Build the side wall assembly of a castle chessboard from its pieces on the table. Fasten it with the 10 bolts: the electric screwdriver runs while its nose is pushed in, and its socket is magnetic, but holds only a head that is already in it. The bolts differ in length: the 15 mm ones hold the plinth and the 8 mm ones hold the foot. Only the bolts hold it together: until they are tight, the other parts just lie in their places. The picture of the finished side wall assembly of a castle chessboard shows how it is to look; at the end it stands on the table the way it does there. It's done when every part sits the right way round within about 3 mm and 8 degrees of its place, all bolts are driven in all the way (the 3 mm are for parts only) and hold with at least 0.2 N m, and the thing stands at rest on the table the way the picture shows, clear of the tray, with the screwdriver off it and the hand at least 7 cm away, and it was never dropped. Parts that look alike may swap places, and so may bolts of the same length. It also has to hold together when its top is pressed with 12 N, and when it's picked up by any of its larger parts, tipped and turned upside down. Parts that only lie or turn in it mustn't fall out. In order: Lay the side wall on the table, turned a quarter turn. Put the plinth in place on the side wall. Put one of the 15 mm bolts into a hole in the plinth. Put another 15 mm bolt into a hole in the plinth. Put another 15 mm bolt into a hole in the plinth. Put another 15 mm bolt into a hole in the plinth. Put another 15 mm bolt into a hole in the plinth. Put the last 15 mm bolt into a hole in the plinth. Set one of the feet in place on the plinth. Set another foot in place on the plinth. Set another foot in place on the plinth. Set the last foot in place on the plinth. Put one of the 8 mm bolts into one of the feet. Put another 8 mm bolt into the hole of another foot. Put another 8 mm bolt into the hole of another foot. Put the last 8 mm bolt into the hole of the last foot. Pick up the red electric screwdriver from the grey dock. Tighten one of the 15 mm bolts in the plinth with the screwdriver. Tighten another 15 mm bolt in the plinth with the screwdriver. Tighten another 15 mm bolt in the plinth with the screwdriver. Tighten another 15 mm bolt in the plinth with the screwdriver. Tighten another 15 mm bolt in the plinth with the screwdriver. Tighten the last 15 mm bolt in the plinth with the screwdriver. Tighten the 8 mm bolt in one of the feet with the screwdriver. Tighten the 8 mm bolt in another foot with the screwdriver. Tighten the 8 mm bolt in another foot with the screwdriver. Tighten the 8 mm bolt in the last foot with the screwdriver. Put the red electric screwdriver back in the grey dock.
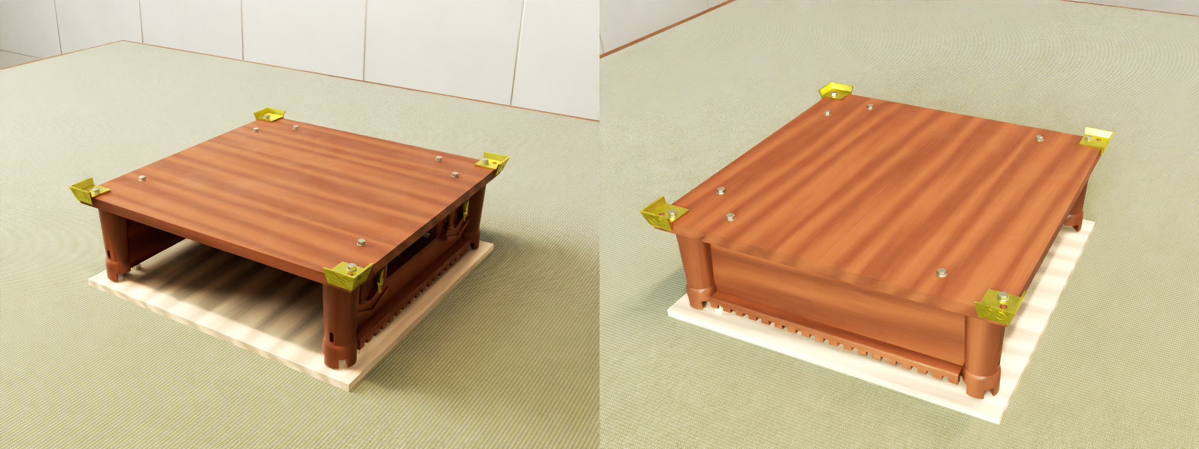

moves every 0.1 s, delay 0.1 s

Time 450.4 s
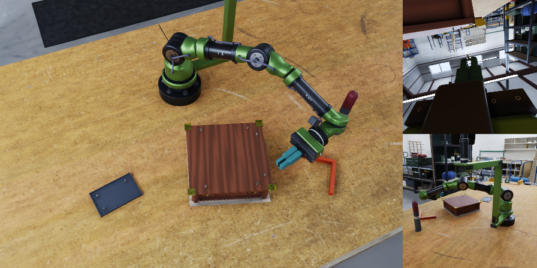C554 R558732391420521444557501418006e546695469

R494510489
R494510490
R494510490
R495510489
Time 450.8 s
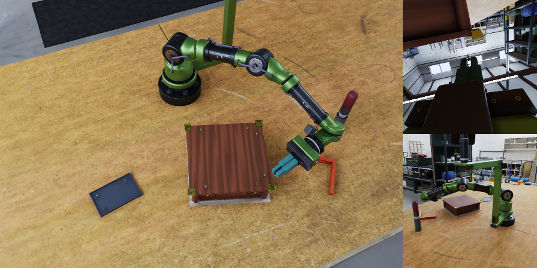C554 R555737386420521444557501418006e545698466

R495509490
R495508492
R496507494
R498505497
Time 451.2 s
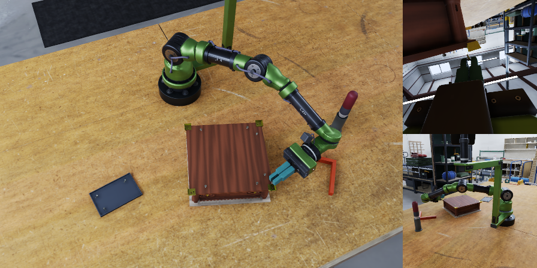C554 R553740382420521444557501418006e544701463

R500504499
R500504499
R500503500
R500502501
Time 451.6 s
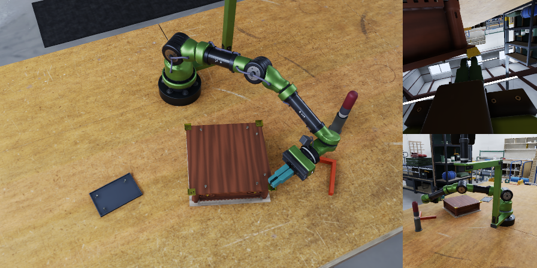C554 R553742381420521444557501418006e544703462

R501502501
R501502500
R500502499
R499503500
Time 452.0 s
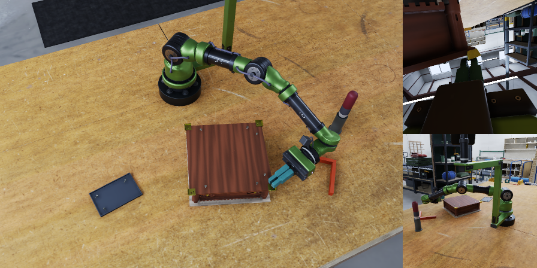C554 R553743382420521444557501418006e544703462

hold
hold
hold
hold
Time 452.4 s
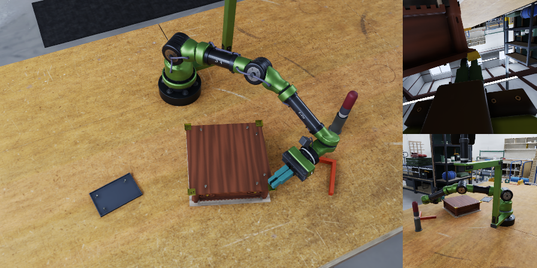C554 R553744382420521444557501418006e544703462

hold
R500500500500500500514
R500500500500500500504
hold
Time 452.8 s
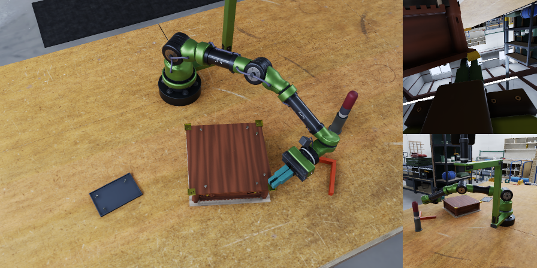C554 R553744382420521444557501418006e544703462

hold
R500500499
hold
hold
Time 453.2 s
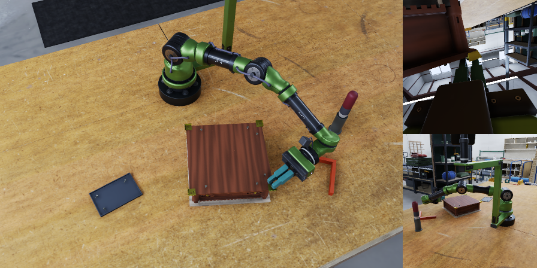C554 R553744382420521444557501418010e544703462

R500498500
R501495500500500500514
R501492501
R502490501
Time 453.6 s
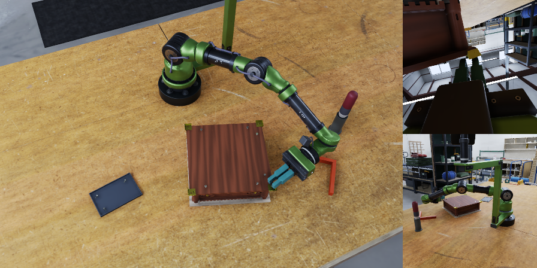C554 R553742382420521444557501418012e544703462

R503488502
R504489503
R503492502
R502495501
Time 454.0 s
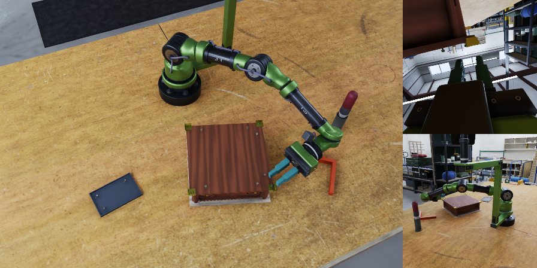C554 R554738383420521444557501418024e545701463

hold
R500499500
hold
hold
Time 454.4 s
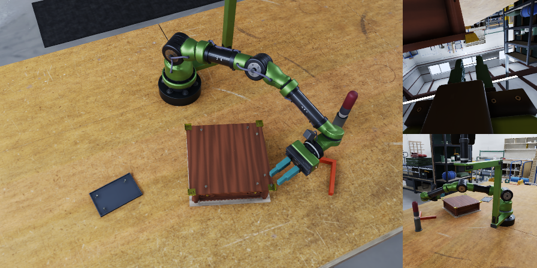C554 R554737383420521444557501418024e545700463

hold
hold
hold
hold
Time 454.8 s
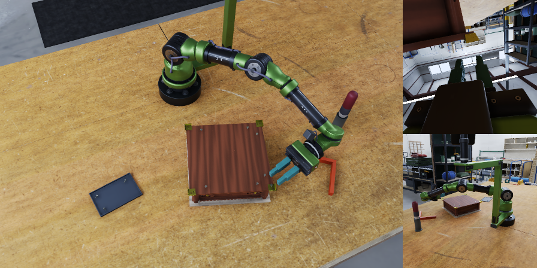C554 R554737383420521444557501418024e545700463

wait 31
R500499500500501500504
R498498500
R493496500500503499500
R485495501501508497500
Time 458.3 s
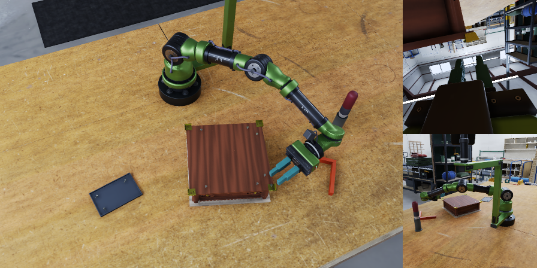C554 R554736383419521445556501417024e545700463

R474495502503515495504
R462498503503521492497
R453500504503526491500
R449502507503529490500
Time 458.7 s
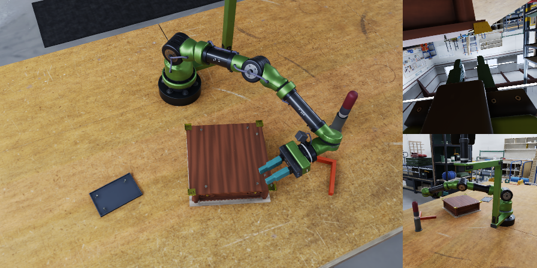C554 R543735383412529463539500408028e541699458

R448503508502530489500
R449504507500530489500e471488474
R450506506499530489500
R451506506498530489500
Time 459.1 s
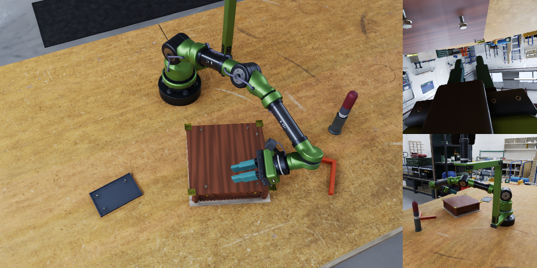C554 R521736386410544504495500400025e531695447

R452506506497530490500
R453507505495529490500
R453508504494529490500
R453508503493530491500
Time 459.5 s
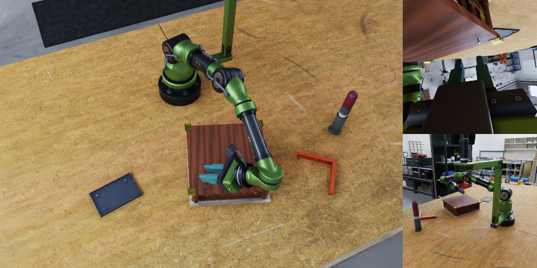C554 R500739388429559538452499412025e516690438

R453509502493530492500
R453511501492529493500
R454511500491529494500
R455510500490529495500
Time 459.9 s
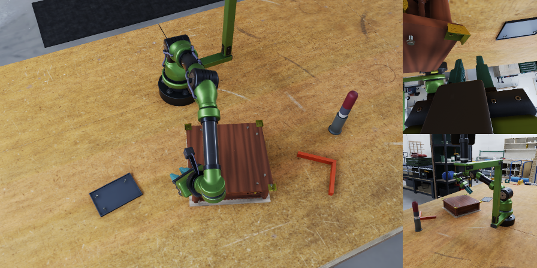C554 R479743389459571557419500442025e498686432

R455510499489529496500
R454510498489529498500
R453510496489529499500
R454510495489529500500
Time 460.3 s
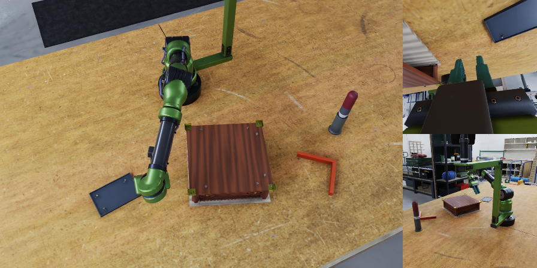C554 R459748388490582557401499483025e480683430

R453511494489529501500
R452512495489529502500
R452514495489528503500
R454516496490527504500
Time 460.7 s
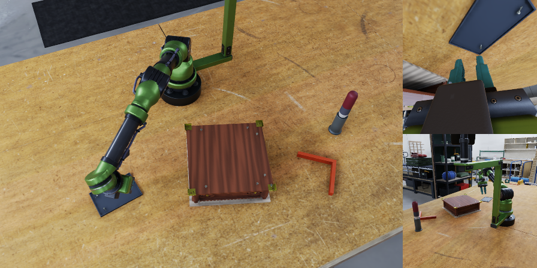C554 R439752386511590542404500527025e464685430

R458517497492524505500
R467516498494519504500
R477514498495514503500
R487510498497508502500
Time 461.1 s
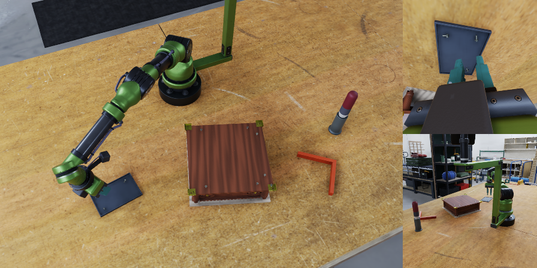C554 R421759384518595525419500559025e453688432

R494506499499503502500
hold
hold
R500500500
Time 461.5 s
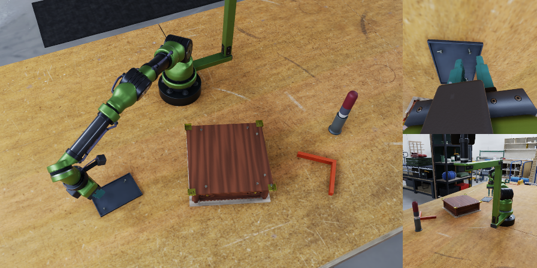C554 R417762383518596521424499565025e452689432

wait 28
R500500500500500500487
R500501501500499500500
R500503501500497500500
R501505502500496500500
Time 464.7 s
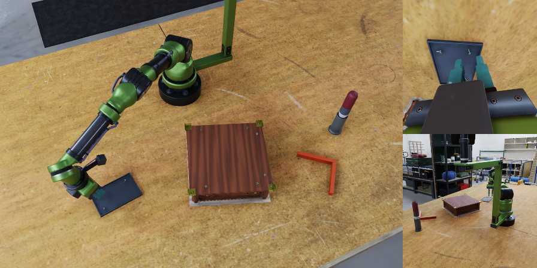C554 R417763384517596522423499564022e452689432

R501507503500495500500
R500506502500496500500
R500505501500497500500
R500504501
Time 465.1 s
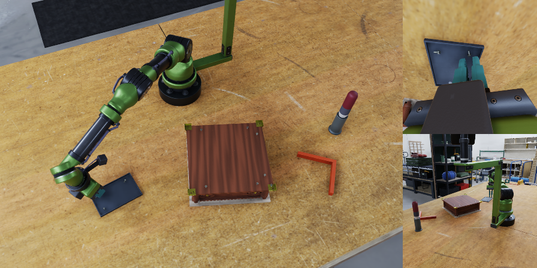C554 R418765384516596523419499559012e453689432

R500504500
R499504500
R499503500
R499503500
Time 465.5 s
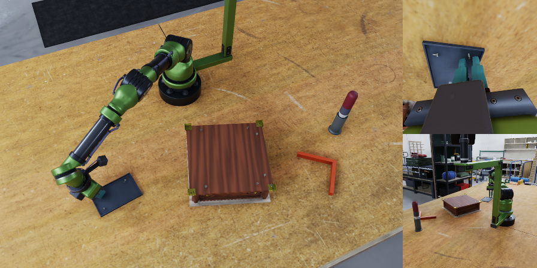C554 R417767385516596523419499558012e452690432

R500503500
hold
R501501500
R500501500500500500488
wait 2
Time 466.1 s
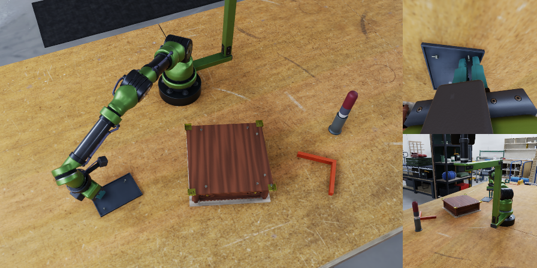C554 R417768385516596523419499558011e452690432

hold
hold
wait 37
R501500500
R501497501
